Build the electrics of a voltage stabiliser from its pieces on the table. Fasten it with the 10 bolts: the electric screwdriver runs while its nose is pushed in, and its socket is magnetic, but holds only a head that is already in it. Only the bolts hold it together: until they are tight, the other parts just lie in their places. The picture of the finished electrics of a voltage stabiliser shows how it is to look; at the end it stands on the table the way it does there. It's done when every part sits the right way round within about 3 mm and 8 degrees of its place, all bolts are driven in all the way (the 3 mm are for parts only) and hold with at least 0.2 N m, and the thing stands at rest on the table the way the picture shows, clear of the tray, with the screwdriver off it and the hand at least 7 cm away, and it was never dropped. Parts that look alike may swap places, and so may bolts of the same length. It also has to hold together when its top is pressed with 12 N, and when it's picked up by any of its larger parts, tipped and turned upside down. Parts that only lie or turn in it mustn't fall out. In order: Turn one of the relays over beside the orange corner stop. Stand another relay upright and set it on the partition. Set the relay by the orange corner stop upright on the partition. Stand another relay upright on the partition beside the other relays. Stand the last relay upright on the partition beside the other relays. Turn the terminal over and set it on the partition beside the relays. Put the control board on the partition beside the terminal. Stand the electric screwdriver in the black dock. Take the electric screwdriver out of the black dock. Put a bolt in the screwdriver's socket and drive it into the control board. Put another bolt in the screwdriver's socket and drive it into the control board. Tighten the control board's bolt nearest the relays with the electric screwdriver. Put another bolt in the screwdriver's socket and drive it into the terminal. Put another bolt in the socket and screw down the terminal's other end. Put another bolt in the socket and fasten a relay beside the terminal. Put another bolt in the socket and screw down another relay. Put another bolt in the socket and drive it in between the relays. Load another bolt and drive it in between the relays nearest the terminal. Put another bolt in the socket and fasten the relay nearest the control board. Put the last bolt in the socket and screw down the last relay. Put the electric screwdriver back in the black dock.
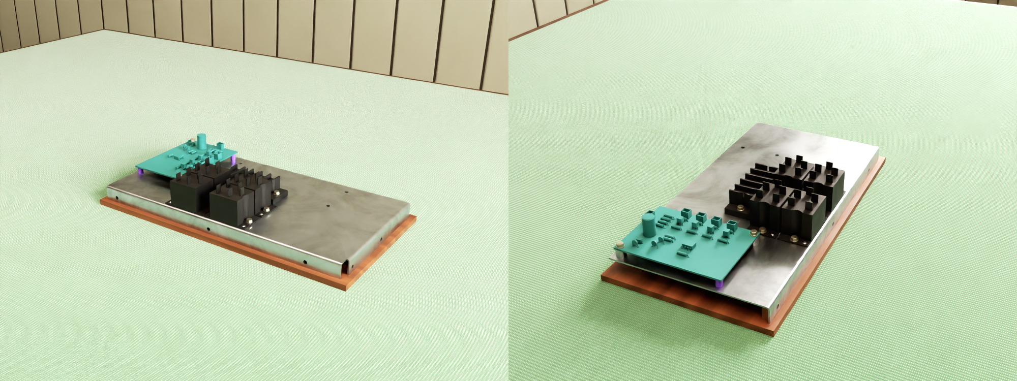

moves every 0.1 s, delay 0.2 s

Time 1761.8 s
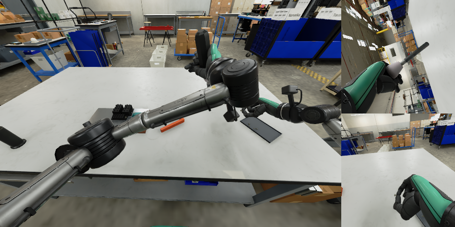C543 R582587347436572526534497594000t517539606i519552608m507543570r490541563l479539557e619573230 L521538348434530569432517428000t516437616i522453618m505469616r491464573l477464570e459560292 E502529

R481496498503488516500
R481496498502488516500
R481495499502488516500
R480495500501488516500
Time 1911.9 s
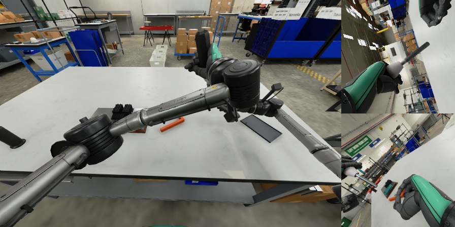C543 R552578345409507460460500591000t518539606i519552608m507544570r490541562l479540556e607572259 L520537348434529569433518428000t515438616i521453618m503471613r491464573l477464570e458557293 E502529

R487495495498504505500 L506513502
R494497498 L507515503500500499500e500498500
L506513502e498494502
hold
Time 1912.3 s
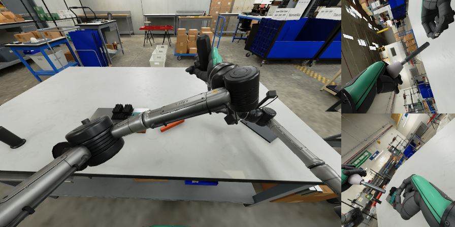C543 R544575343405492470470500595000t518539606i519552607m507544570r490541562l479540556e607579251 L522540348434529569433518428000t515438616i521453618m503471613r491464573l477464570e459559293 E502529

R499499499
hold
R500499499 L500499499499500499500
L500499499
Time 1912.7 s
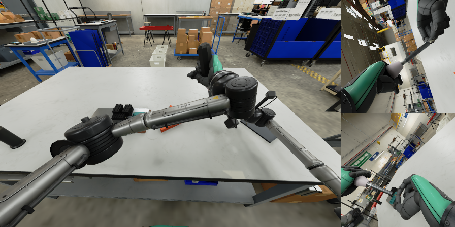C543 R544575343405492470470501595000t518539606i519552607m507544570r490541562l479540556e607579251 L523544349434529569433518428000t515438616i521453618m503471613r491464573l477464570e459557293 E502529

hold
hold
Rt500502499i500497499r500500501
Rt501506497i501493497r499500500
Rt501511493i502489493m500500498r500501498l500500498
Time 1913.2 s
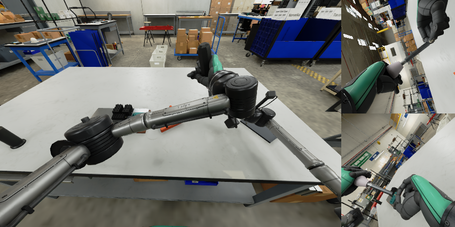C543 R544575343405492470470500595000t518539606i519552607m507544570r490541562l479540556e607579251 L523544349434529569433518428000t515438616i521453618m503471613r491464573l477464570e459557293 E502529

Rt502513492i503488491m500500497r500500497
Rt502514492i503487491r500500497l501501498
Rm500500497r500501497l501501498
Rm500500497r500501497l501501498
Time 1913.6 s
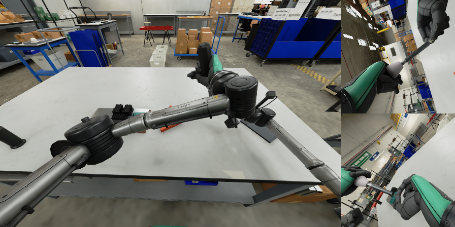C543 R544575343405492470470500595000t517539606i519551608m507544568r490541560l478540554e607579251 L523544349434529569433518428000t515438616i521453618m503471613r491464573l477464570e459557293 E502529

Rt502514491m500500497l500501498
Rr500501498
Rm500501498l500501499
hold
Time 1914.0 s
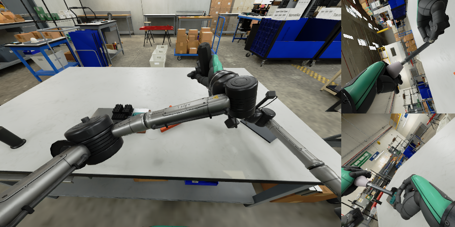C543 R544575343405492470470500595000t517539606i519551608m507544564r490542557l479542552e607579251 L523544349434529569433518428000t515438616i521453618m503471613r491464573l477464570e459557293 E502529

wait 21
L500499499
L500501499
L500502500
L500502500
Ri503488492
L501500499
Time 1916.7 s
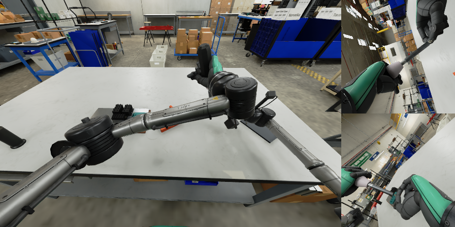C543 R544575343405492470470500595000t517539606i519551608m507545563r490543556l478542551e607579251 L523545349434529569433518428000t515438616i521453618m503471613r491464573l477464570e459558293 E502529

hold
L501499499
L501499500
hold
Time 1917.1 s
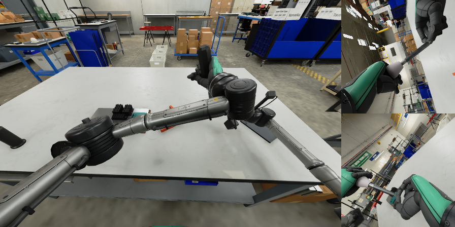C543 R544575343405492470470500595000t517539606i519551608m507545563r490543556l478542551e607579251 L524546349434529569433518428000t515438616i521453618m503471613r491464573l477464570e459558293 E502529

L502497500499500501500
L504496500499500503500e504492502
L505496500498500504500
L505496500498500504500e505490503
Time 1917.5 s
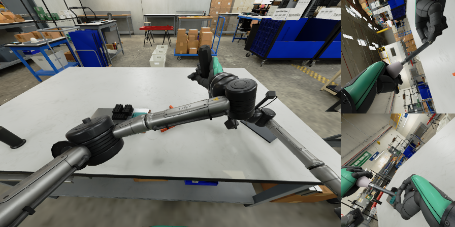C543 R544575343405492470470501595000t517539606i519551608m507545563r490543556l478542551e607579251 L524546349434529569433517428000t515438616i521453618m503471613r491464573l477464570e459558293 E502529

L505496501498500504500
L505496501498500504500e505490502
L505495501498500504500m500501499
L505496501498500504500e505490501
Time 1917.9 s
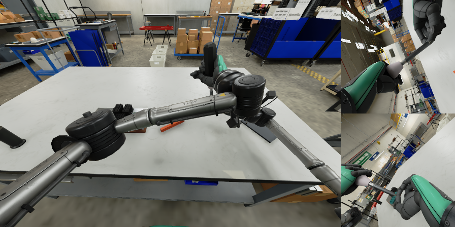C543 R544575343405492470470501595000t517539606i519551608m507545563r490543556l478542551e607579251 L526544350432526568432511428000t515438616i521453618m503471613r491464573l477464570e461554294 E502529

L505497501498500504500
L505497501498500504500e505490501
L505497501498500504500t512487491
L505496501498500504500
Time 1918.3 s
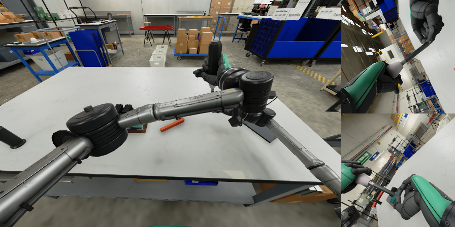C543 R544575343405492470470500595000t517539606i519551608m507545563r490543556l478542551e607579251 L528543350430522568431505427000t515438616i521453618m504471613r491464573l477464570e464550294 E502529

L505497501498500504500e505490500
L505497501499500504500
Le502491501
L501499500
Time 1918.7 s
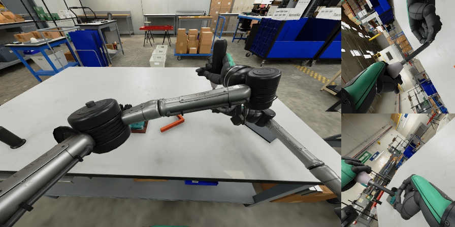C543 R544575343405492470470500595000t517539606i519551608m507545563r490543556l478542551e607579251 L530542351428519567431499427000t515438616i521453618m504471613r491464573l477464570e466546294 E502529

hold
hold
hold
hold
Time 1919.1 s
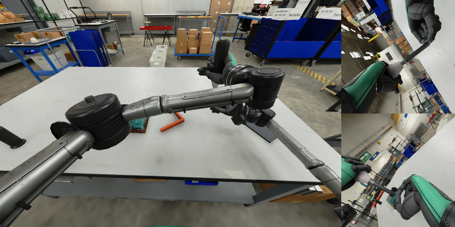C543 R544575343405492470470501595000t517539606i519551608m507545563r490543556l478542551e607579251 L531542351428517567431496427000t515438616i521453618m504471613r491464573l477464570e467544295 E502529

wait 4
Le499496501
L499499499
L499499498e498494501
hold
hold
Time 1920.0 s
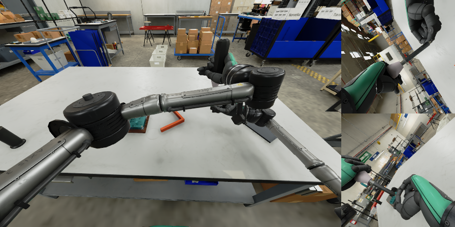C543 R544575343405492470470500595000t517539606i519551608m507545563r490543556l478542551e607579251 L531542351428517567431496427000t515438616i521453618m504471613r491464573l477464570e467543295 E502529

Lt511487492
hold
hold
Rt503515490
hold
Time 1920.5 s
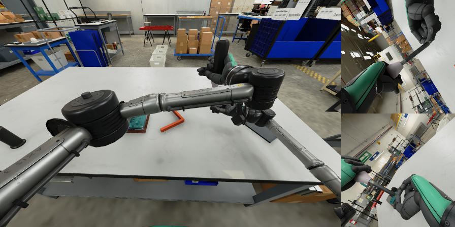C543 R544575343405492470470500595000t517539606i519551608m507545563r490543556l478542551e607579251 L531542351428518567431496427000t515438616i521453618m504471613r491464573l477464570e466542295 E502529

hold
Lm499502498
hold
hold
Lm500502499
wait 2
Lt512487491
L501498500500504500500
L502498502501511500500
L503499504501515500500
L503499504501517500500
L504498504501518500500
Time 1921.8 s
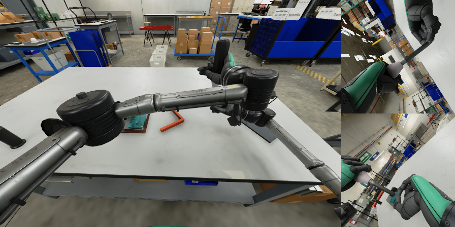C543 R544575343405492470470500595000t517539606i519551608m507545563r490543556l478542551e607579251 L532542352435516574425497434000t515438616i521453618m504471613r491464573l477464570e463542296 E502529

L504498503501517500500m499502498
L505498503501517500500
L505499503501517500500
L505498503501518500500
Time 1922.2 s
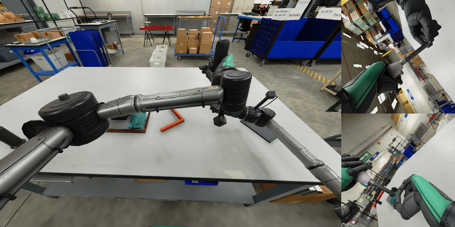C543 R544575343405492470470500595000t517539606i519551608m507545563r490543556l478542551e607579251 L534542354452514587412497452000t515438616i521453618m504471613r491464573l477464570e453544297 E502529

L505498502502518500500
R499500499t502514492 L505497502502517500500
L505499502501517500500
Rt502513493i502490493 L506499502501517500500
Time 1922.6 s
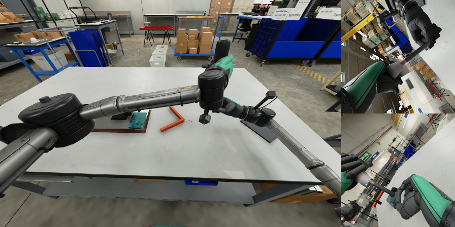C543 R544575343405492470470500595000t518540606i519549607m507545563r490543556l478542551e607579251 L538541356475511596403498476000t515438616i521453618m503472613r491464573l477464570e443545297 E502529

Rt502511494i502491494m500500501l500499500 L506499501501517500500
Rt502510494i502492494r499500501l500499501 L506498500501518500500
Rm500500502 L505498500501518500500
Rr500500501 L505498500501517500500t511487492
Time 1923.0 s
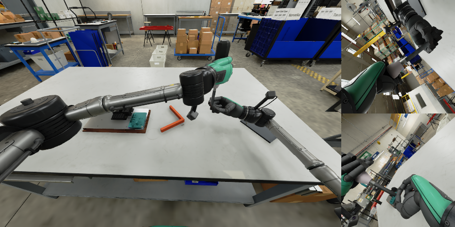C543 R544575343405492470470500595000t517541607i519550608m507545563r490543556l478542551e607579251 L542542356502509600400497503000t515438616i521453618m503472613r491464573l477464570e435546296 E502529

L506499500501517501500
L507499499501518501500
Ri502491494 L506498499501518500500
L504498499501513500500
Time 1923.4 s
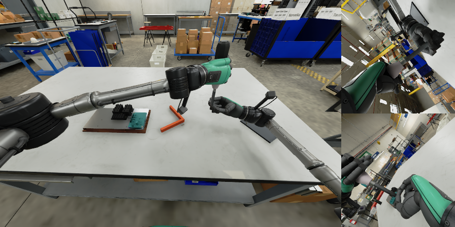C543 R544575343405492470470501595000t517541607i519550608m507545565r490542557l478541552e607579251 L545541356527506596404496528000t515438616i521453618m503472613r491464573l477464570e429543295 E502529

L501499500500506500500
hold
hold
hold
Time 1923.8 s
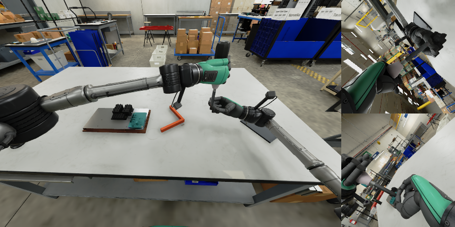C543 R544575343405492470470501595000t517541607i519550608m507545565r490542557l478541552e607579251 L547541355542504591409495542000t515438616i521453618m503472613r491464573l477464570e426538295 E502529

Le504522499
hold
Ri502492494
L500497500500500501500
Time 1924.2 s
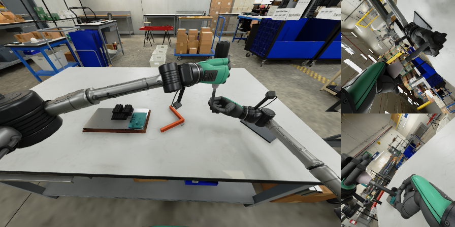C543 R544575343405492470470500595000t517541607i519550608m507545565r490542557l478541552e607579251 L547541356542505591409496542000t515438616i521453618m503472613r491464573l477464570e426541295 E502529

hold
Ri502491494
Rt502511494
L500499499
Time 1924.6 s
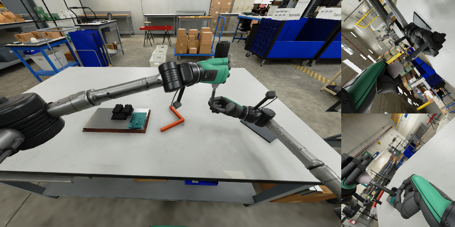C543 R544575343405492470470500595000t517541607i519550608m507545565r490542557l478541552e607579251 L547541356541505591409495542000t515438616i521453618m503472613r491464573l477464570e427543294 E502529

Rt502510494i502492494
Rt501508495i501493495
Rm499499501r500500501l501500501
Ri501493495
Rt501508495
Ri499493495
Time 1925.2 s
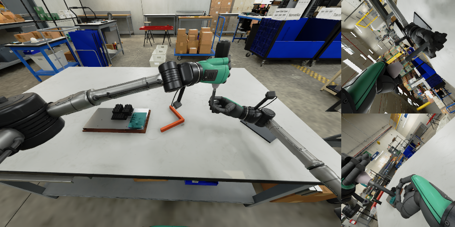C543 R544575343405492470470501595000t518542606i522549607m506544565r490542558l479541553e607579251 L547541355542505591409495542000t515438616i521453618m503472613r491464573l477464570e427543294 E502529

Rt503509494i502491494
hold
hold
Ri502492494
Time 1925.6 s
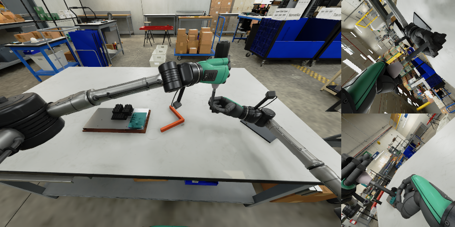C543 R544575343405492470470500595000t516542606i520550608m506544566r490542558l479541553e607579251 L547541356541505591409495542000t515438616i521453618m503472613r491464573l477464570e427543294 E502529

hold
Ri502491494
hold
Rr500500499
Ri502492494
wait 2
Rt502505496i501496496m500500502r500499502l500499501
Rt502498499i500503499m500498504l500498504
Rt501493500i499509500m500500507r500498506l500500504
Rt501492501l500500503
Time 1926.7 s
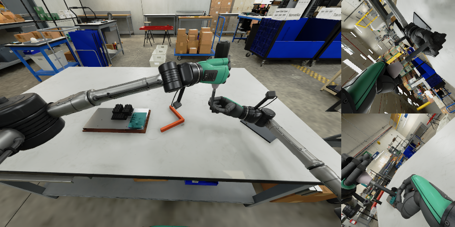C543 R544575343405492470470500595000t516542606i519551607m506544567r490542559l479541554e607579251 L547541356541505591409495542000t515438616i521453618m503472613r491464573l477464570e427543294 E502529

Ri499506501r500499505l500500502
Rm500500502r500500502
Rr500500502l500500501
Rl500500501
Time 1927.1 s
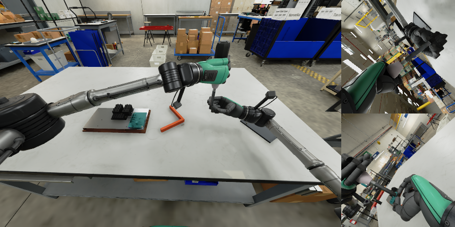C543 R544575343405492470470500595002t517535606i518559608m506544573r490540565l478540558e607579251 L547541356541505591409495542000t515438616i521453618m503472613r491464573l477464570e427543294 E502529

hold
Rl501499501
L500497499
L500496499
L500494499499500501500
L500493498e500497500
L499491499
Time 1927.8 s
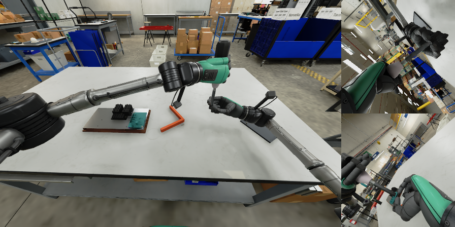C543 R544575343405492470470500595003t517534606i518559608m506543574r490540566l479539559e607579251 L547541356541505591409495542000t515438616i521453618m503472613r491464573l477464570e427543294 E502529

L499491499
L498490499
L498490499
L499492499
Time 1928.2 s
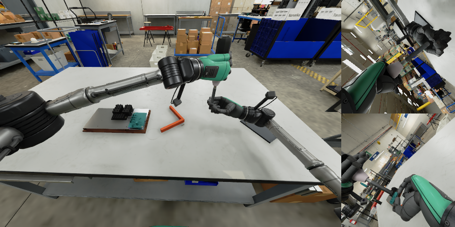C543 R544575343405492470470500595003t517534606i518559608m506543574r490540566l479539559e607579251 L547538356541505591409494542000t515438616i521453618m503472613r491464573l477464570e427542295 E502529

hold
hold
hold
hold
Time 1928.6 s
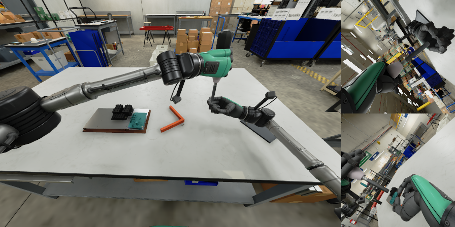C543 R544575343405492470470500595003t517534606i518559608m506543574r490540566l479539559e607579251 L547535356541505591409494542000t515438616i521453618m503472613r491464573l477464570e426540295 E502529

hold
hold
hold
hold
hold
hold
hold
hold
hold
hold
hold
hold
hold
hold
hold
hold
hold
hold
Lm500501499
hold
hold
hold
Lt512487491
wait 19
Lm499502498
hold
hold
hold
Lm500501499
hold
Lt511487492
hold
hold
hold
hold
hold
hold
L499499499499500500500
L493499497498496500500
L485499494497492500500
L484499493496487499500t512487491
L487499493495484498500
L491499494495482498500
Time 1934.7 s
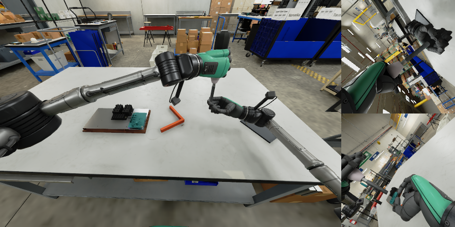C543 R544575343405492470470500595003t517534606i518559608m506543574r490540566l479539559e607579251 L543536355536507593407495537000t515438616i521453618m504471613r491464573l477464570e425543294 E502529

R502500500t500498500i499503500 L492498495495482498500
R509500502501500499500 L492498495495482497500
R517500505501500497500i500502500 L491498495496481497500
R524501506503499491500 L491498495496481497500
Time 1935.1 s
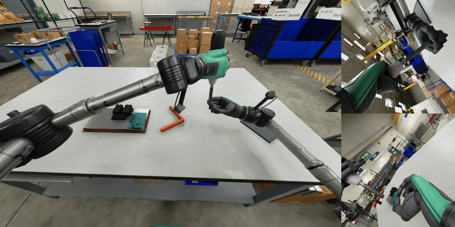C543 R544575343405492470470501595003t517534606i518560608m506543574r490540566l479539559e607579251 L538536353514512598401500514000t515438616i521453618m504471613r491464573l477464570e428551293 E502529

R527503505505497486500 L492498495496482497500
R527503504507497483500 L492498495497482496500
R524504503507497483500 L492499495497481496500m500501500
R522504501507498483500 L493499496497481496500
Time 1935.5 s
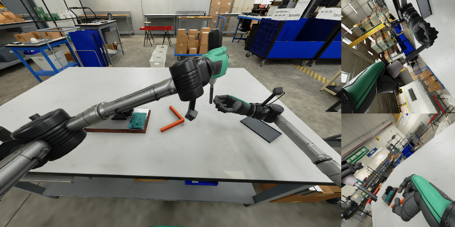C543 R552576345405501469469500595006t517532606i518562608m506543574r490540566l479539559e609575254 L533536352492517598400504491000t515438616i521453618m504471613r491464573l477464570e436554294 E502529

R520503500507497483500 L494499496497482496500
R520502500508497482500 L493498496498482496500m499502498
R518502499508497483500 L492498496498482495500
R518503499508498483500 L491498497499482495500
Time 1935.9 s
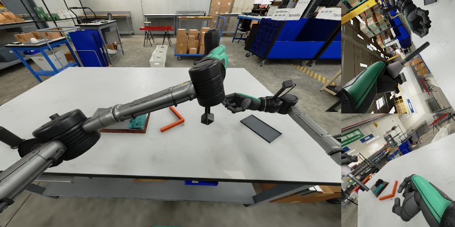C543 R563580346411530466465499594006t517532606i518562608m506543574r490540566l479539559e612569257 L529536350465522591408509463000t515438616i521453618m504471613r491464573l477464570e444555295 E502529

R517504499508497483500 L490499497499482495500m500501499
R517503499508497483500 L490499496500482495500e518494501
R517504499509497484500 L490498496500482495500
R517504500509498484500 L493498497500488497500
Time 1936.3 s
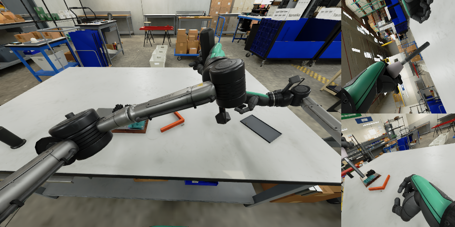C543 R571582346423555468461498592006t517532606i518562608m506543574r490540566l479539559e614563257 L524536349445527579421515440000t515438616i521453618m503471613r491464573l477464570e452555295 E502529

R517504500509498484500
R517503499509497483500
R516503499509497484500
R517504499510497484500
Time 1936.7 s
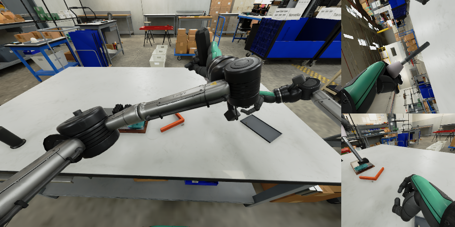C543 R578585346437573473457497590006t517532606i518562608m506543574r490540566l479539559e617560255 L520536348434529569433518428000t515438616i521453618m504471613r491464573l477464570e457553295 E502529

R518505500510497484500
R518505499510498484500
R518506499510498485500
R518508499510497485500e509491487
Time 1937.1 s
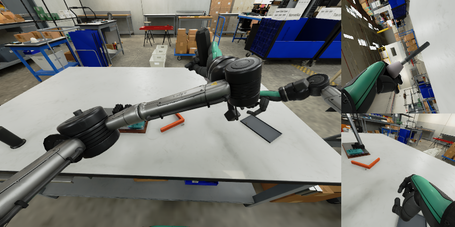C543 R587588346460590483452495587006t517532606i518562608m506543574r490540566l479539559e620557252 L521536348434529569433518428000t515438616i521453618m504471613r491464573l477464570e457553295 E502529

R518511499510497485500
R515516499510498485500
R511520499510498487500
R506519499507498491500
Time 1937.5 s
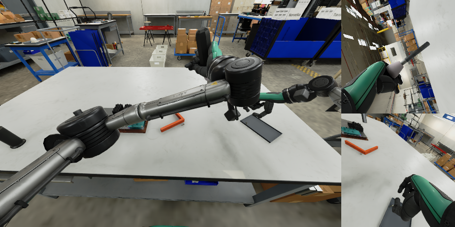C543 R595591346479597494448494585006t517532606i518562608m506543574r490540566l479539559e624553247 L521536348434529569433518428000t515438616i521453618m504471613r491464573l477464570e457553295 E502529

R502516499504499495500
R499510499
hold
hold
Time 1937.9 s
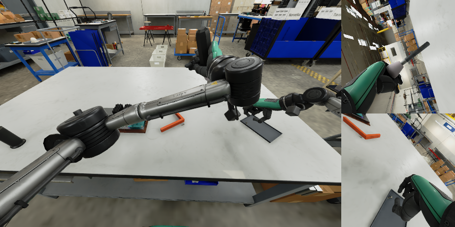C543 R599600347495600505444493583006t517532606i518562608m506543574r490540566l479539559e625553243 L521536348434529569433518428000t515438616i521453618m504471613r491464573l477464570e457553295 E502529

L500498498500500499500
hold
L500499499
L499499500499500499500
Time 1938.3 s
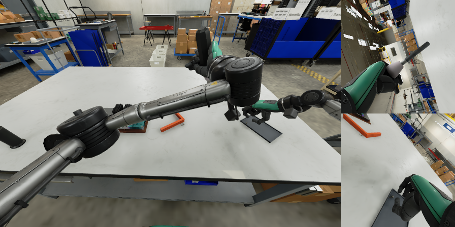C543 R599601347496600506444493583006t517532606i518562608m506543574r490540566l479539559e625554243 L521536348434529569433518428000t515438616i521453618m504471613r491464573l477464570e457553295 E502529

hold
hold
hold
hold
